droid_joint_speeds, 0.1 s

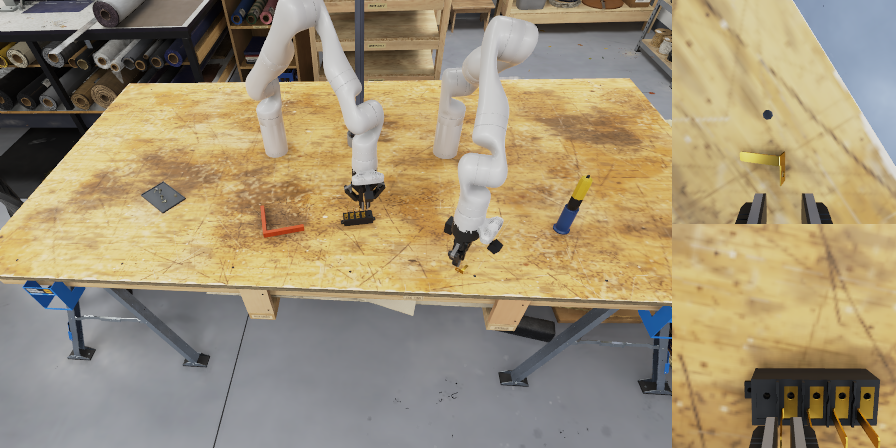R joints 45 43 0 90 0 48 -34, 427 35 74, 0 0 -100, 19 -98 0, 8. L joints -6 50 -15 77 15 54 -69, 628 306 64, 0 0 -100, 83 -55 0, 22. Camera 1360 71 965, -68 -10 -73, -8 99 -5

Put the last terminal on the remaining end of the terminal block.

[0.00, -0.06, 0.00, -0.03, 0.00, 0.09, 0.00, 0.89, 0.02, 0.11, 0.04, 0.04, 0.01, -0.15, -0.01, 0.74]
